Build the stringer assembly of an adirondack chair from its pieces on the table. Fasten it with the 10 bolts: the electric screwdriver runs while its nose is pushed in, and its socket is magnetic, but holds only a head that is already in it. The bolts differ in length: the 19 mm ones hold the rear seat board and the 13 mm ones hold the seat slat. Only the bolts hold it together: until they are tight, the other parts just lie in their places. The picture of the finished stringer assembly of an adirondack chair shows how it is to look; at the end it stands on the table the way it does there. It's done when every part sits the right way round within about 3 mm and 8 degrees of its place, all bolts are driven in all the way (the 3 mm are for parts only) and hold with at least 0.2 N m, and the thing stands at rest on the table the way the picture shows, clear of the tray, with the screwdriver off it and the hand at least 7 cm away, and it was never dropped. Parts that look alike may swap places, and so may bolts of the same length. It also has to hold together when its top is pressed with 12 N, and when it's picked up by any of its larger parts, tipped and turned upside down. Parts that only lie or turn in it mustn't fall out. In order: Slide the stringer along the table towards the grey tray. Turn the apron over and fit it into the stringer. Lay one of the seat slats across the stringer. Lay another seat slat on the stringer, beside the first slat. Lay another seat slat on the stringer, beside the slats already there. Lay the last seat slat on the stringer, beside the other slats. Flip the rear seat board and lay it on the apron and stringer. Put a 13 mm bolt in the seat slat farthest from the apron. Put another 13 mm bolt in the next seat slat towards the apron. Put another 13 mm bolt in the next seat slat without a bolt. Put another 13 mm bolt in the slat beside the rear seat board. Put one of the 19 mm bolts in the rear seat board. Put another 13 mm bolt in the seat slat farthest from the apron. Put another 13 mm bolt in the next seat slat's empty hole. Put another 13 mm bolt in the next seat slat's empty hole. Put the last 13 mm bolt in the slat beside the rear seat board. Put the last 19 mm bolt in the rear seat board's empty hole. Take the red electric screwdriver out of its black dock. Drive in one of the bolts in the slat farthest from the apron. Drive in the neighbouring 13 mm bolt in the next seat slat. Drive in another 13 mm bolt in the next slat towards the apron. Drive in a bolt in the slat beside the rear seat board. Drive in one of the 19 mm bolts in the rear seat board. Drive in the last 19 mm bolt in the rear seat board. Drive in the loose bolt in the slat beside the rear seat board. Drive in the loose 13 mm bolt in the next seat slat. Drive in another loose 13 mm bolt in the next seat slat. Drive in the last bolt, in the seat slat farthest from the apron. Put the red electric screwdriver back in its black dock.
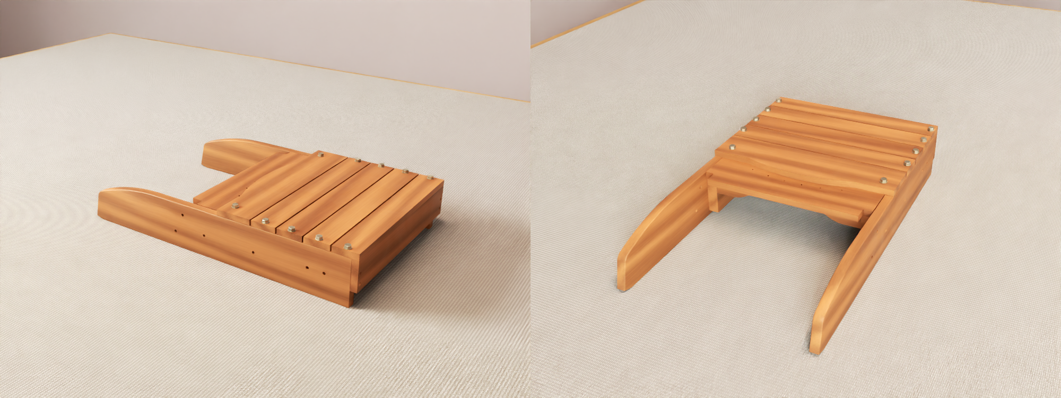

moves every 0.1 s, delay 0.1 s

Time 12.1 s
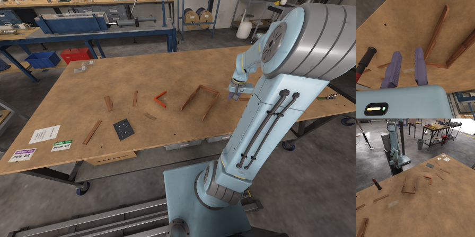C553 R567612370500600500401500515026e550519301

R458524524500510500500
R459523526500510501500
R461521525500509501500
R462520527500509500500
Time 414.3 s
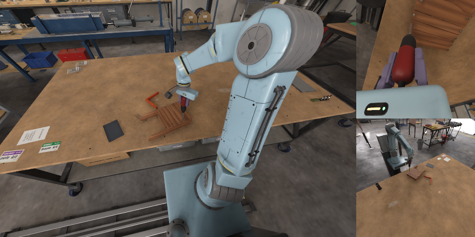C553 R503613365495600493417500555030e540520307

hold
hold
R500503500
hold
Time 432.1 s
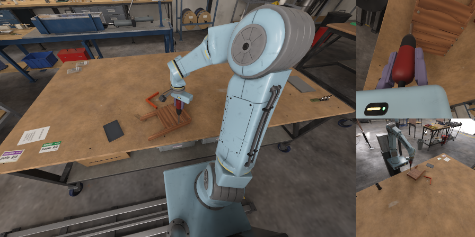C553 R497615361495600493417499556030e537520307

hold
hold
R500504500
hold
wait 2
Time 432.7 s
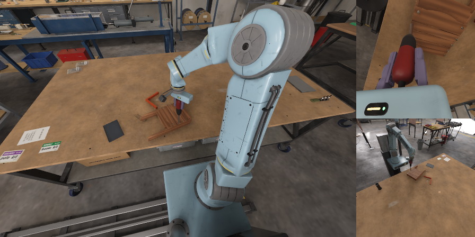C553 R497615361495600493417500556030e537520307

hold
hold
R500502500
R500499500
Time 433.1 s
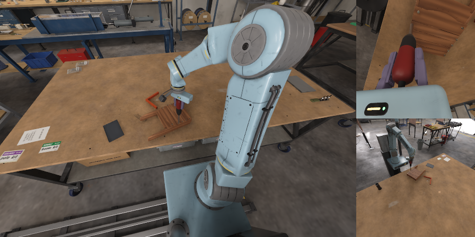C553 R497615361495600493417500556030e537520307

R499498501499500499500
R496500503498500497500
R491501506495500494500
R485503509493500490500e490514529
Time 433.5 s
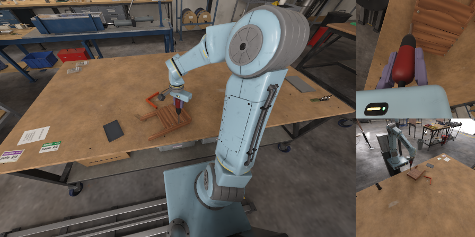C553 R496614362498600490417504555030e536521309

R482505510493500489500
R482506511493500490500
R483507511493500491500
R484508511493500491500
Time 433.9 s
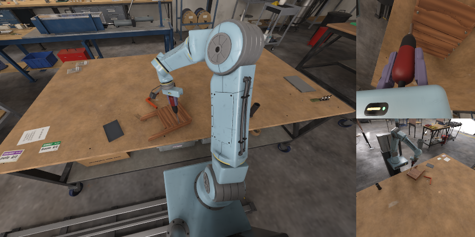C553 R489616366517596478420526553030e529528322

R487506508495500493500
R492502505497501496500
R496495503
R498488501
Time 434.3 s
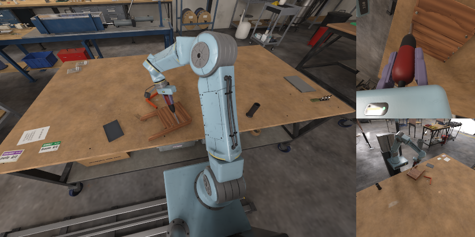C553 R484618369527592471423539551030e521535331

R502480496503500504500
R507474488508499511500
R511473480512499518500
R513478476515500522500
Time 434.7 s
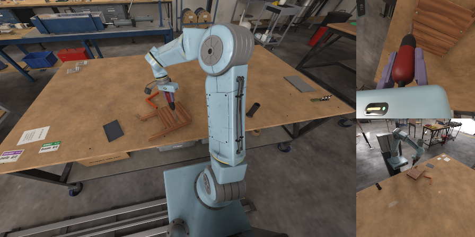C553 R485610367519595477420529553030e526529323

R511490481512500518500
R506504490506500509500
R501511499
hold
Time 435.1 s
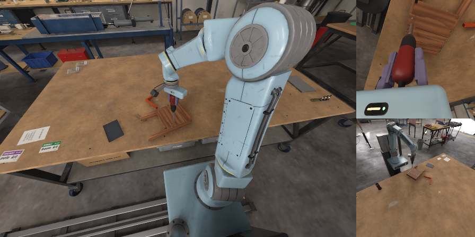C553 R489607360494600493417499555030e535519304

hold
hold
hold
R500500500
hold
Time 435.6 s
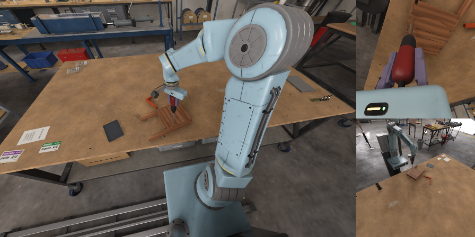C553 R489608360495600493417499555030e535519305

R498501498
R494504494
R493506494
R496505496
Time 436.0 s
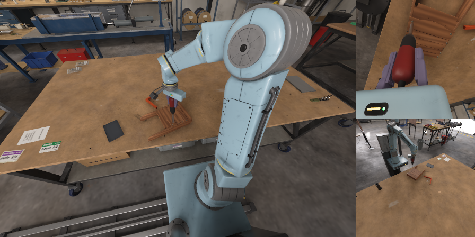C553 R488609358495600493417499555030e534519305

R499503499
R500503500
R500503500
R500502500
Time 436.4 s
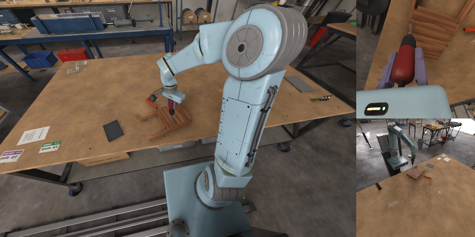C553 R487611358495600493417499555030e534520306

R500501500
R500502501
R501503501
R500502501
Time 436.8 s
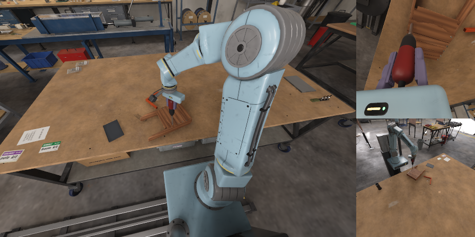C553 R487612358495600493417500555030e534520307

hold
R500502501
R501502500
R501503500
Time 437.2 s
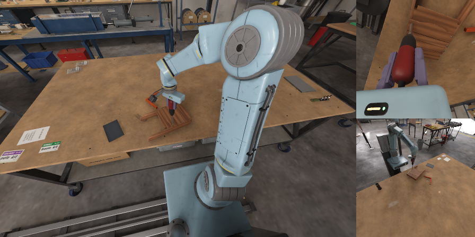C553 R487612358495600493417500555030e533520307

hold
R500502500
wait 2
R500503500
hold
R500503500
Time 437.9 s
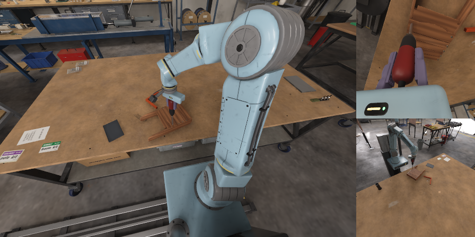C553 R487613358495600493417500555030e533520307

R500503500
hold
R500503500
hold
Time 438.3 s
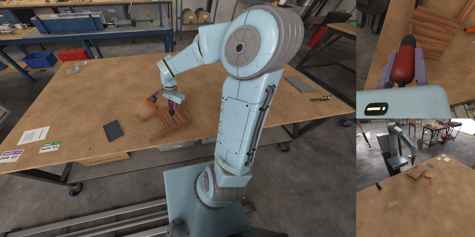C553 R487613358495600493417500555030e533520307

R500503500
hold
R500503500
hold
